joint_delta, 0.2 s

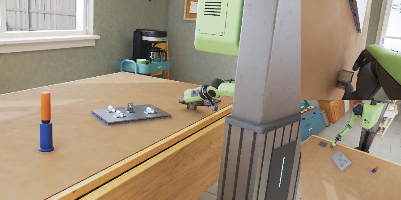R joints -11 29 93 -21 -36, 498 -397 27, 51 -66 -55, 79 62 -1, 22, tips 16 22 107, 17 73 108, 6 44 74, -10 40 66. Torso joints 729. Base. Camera -576 882 466, 71 -66 -25, -67 -74 5

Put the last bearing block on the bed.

R506497480515496499t500499500i500500500m500500500r500500500 B500500500
